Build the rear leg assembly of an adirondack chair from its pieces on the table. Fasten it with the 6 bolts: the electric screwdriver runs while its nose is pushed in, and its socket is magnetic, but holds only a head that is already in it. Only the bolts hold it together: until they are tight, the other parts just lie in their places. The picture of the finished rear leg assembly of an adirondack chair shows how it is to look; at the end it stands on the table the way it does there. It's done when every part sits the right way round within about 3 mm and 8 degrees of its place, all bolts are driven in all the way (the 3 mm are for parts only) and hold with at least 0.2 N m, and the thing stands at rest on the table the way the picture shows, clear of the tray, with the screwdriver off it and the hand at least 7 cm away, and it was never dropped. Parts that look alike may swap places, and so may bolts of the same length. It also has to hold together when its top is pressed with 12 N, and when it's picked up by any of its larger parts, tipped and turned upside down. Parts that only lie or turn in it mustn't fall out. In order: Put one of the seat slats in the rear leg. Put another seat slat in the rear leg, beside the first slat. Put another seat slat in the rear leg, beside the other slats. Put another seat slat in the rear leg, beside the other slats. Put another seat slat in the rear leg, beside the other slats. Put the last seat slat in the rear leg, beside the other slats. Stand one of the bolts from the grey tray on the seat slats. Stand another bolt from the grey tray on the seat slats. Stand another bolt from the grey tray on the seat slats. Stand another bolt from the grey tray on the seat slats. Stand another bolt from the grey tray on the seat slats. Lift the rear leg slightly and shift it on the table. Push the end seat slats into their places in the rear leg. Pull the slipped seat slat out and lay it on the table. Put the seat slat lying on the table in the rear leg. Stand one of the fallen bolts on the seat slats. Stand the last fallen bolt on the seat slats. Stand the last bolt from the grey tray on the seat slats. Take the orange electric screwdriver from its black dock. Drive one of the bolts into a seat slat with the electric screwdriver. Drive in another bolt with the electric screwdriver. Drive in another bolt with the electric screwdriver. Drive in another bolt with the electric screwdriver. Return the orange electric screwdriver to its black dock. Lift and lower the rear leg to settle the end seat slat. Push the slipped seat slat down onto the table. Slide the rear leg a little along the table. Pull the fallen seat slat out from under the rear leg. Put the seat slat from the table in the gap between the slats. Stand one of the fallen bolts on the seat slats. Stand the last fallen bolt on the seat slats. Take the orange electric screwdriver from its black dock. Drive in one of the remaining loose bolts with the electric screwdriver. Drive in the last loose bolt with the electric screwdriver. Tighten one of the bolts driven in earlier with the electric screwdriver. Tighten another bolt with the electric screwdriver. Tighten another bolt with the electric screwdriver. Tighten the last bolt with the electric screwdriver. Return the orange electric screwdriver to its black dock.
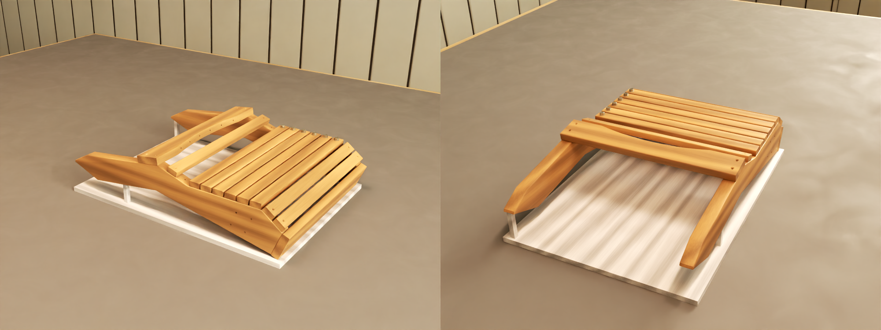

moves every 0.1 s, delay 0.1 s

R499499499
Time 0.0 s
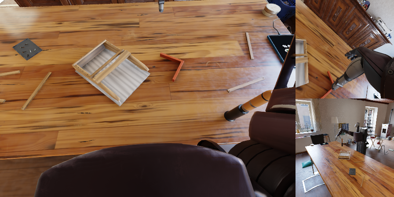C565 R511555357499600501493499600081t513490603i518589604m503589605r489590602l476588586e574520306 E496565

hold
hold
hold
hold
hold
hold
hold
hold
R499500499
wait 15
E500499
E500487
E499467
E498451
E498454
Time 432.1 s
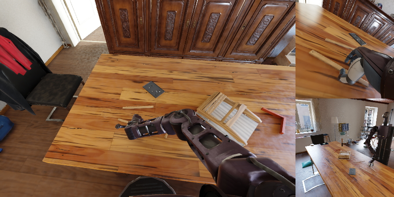C554 R480683337479596515532492595012t514522590i514557592m505536562r492534555l482533550e534601297 E496553

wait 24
R500501499
R500503500
R499506500
R498510500500501500500
R498511500
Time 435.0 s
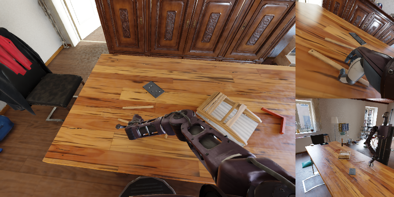C554 R480684337479597515532492595012t514522590i514557592m505536562r492534555l482533550e533602296 E496553

R499510500
R500506500
R500503500
hold
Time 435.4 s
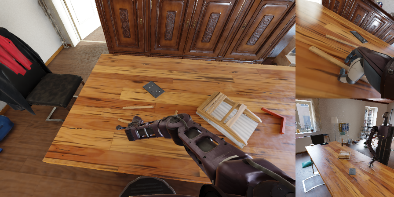C554 R480688338479597516533492594012t514522590i514557592m505536562r492534555l482533550e531604294 E496553

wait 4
R500500500
R500501500
hold
R499501499
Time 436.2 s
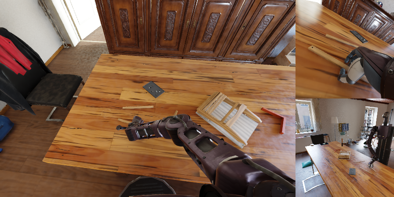C554 R480688338479597516533492594012t514522590i514557592m505536562r492534555l482533550e530604294 E496553

R499501499
hold
R500501499
hold
Rt500504501i500495500
hold
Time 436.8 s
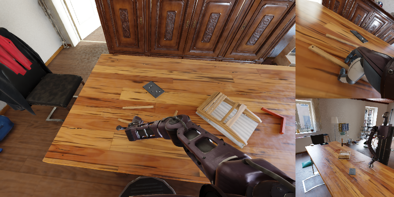C554 R480689338479596516532492594012t514522590i514557592m505536562r492534555l482533550e530604293 E496553

Ri501495500
Rt500503500i501495500
Ri501495500
Rt500503500i500495500
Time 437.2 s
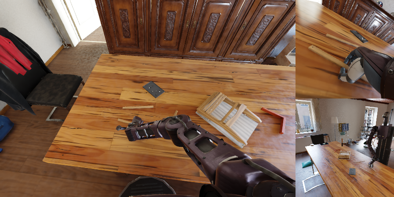C554 R480689338479596515532492594007t515525591i515552592m505536562r492534555l482533550e530604294 E496553

Rt500499500i500499499
Rt500502499i500497498m500500499l500500499
Rt500505497i501495496m500500497r500500497l500500498
Rt500506497i501494497
Rt500507497i501493497m500500497l500500498
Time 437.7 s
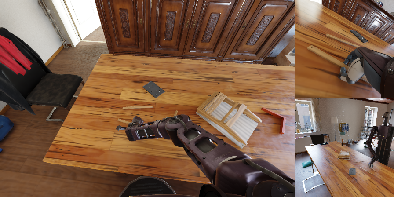C554 R480689338479597515533492594004t515526590i515549591m505536560r492534554l482533549e530604293 E496553

Rm500500497r500500498l501500498
Rr500500498
Rm500500497r500500498l500500498
Rr500500498l500500498
Rm500500497r500500498
